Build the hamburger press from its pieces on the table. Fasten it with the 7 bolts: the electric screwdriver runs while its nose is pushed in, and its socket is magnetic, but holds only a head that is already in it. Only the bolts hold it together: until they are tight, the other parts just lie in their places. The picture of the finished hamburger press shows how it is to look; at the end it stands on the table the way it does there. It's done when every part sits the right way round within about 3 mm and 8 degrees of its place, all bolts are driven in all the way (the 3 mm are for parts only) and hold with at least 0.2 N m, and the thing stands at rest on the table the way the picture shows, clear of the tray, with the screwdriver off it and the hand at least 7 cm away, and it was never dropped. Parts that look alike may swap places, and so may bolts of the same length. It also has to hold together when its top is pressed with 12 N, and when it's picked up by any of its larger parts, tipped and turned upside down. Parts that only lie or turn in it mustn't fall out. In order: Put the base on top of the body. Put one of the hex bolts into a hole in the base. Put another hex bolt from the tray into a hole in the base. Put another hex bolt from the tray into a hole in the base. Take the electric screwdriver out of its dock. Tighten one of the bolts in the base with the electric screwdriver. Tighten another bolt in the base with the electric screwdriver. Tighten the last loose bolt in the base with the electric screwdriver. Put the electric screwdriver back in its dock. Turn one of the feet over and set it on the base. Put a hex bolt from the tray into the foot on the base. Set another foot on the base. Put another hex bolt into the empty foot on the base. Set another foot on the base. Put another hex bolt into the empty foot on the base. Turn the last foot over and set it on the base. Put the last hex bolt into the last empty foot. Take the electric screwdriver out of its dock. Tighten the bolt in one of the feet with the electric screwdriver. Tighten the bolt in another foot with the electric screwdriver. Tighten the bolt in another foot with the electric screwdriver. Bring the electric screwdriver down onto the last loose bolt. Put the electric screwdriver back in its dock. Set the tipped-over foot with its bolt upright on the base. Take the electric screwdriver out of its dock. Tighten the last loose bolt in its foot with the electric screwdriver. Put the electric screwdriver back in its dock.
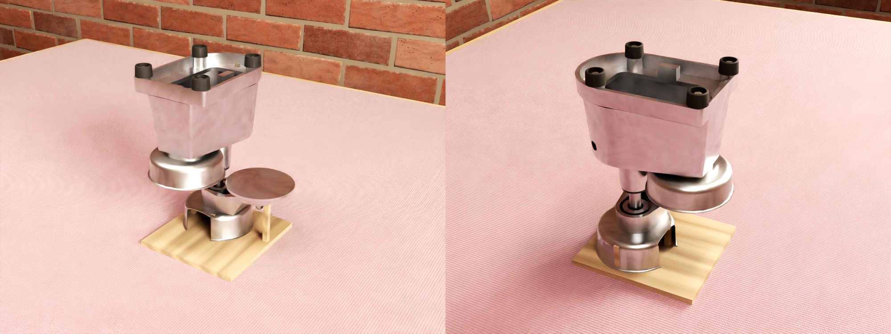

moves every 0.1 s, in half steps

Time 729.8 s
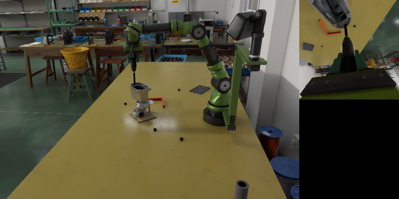C523 R476580581492581558401499488037e558538544

R501512502
hold
R501514502
hold
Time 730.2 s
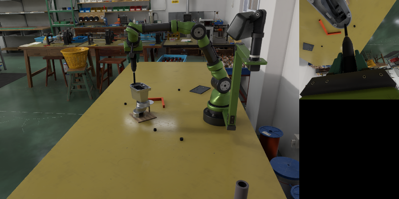C523 R476580581492581558401499488037e558538544

R501512502
hold
hold
hold
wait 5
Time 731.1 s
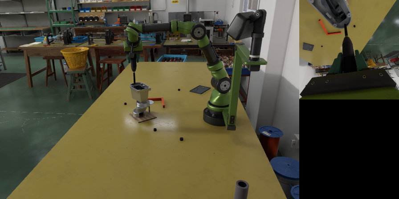C523 R476580581492581558401499488037e558538544

hold
hold
hold
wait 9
Re496504488
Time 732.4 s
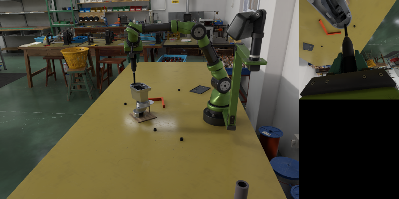C523 R476580581492581558401499488037e558538544

hold
R501512502
hold
R501510502
R501508502
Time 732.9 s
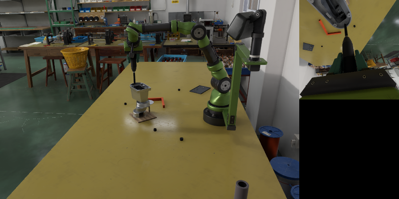C523 R476580581492581558401499488037e558538543

R501504502
R501502502
R501500502
R501498502
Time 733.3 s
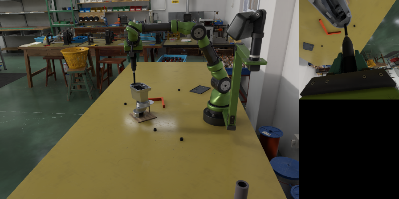C523 R476579581492581558401499488037e558538543

R501496502
R501492502
R500490503
R500492500
